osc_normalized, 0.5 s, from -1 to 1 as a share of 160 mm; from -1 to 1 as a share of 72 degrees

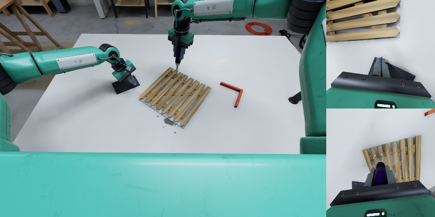R 703 -74 176, 0 -1 -100, -64 -77 1, 29. L 635 174 46, 3 -35 -94, -64 72 -29, 2. Base. Camera 125 2 603, 52 0 -86, 1 -100 0

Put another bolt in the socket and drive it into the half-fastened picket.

[0.000, 0.000, 0.000, 0.000, 0.000, 0.000, 1.00, -0.096, -0.655, 0.047, -0.283, 0.179, 0.311, 1.00, 0.000, 0.000, 0.000]
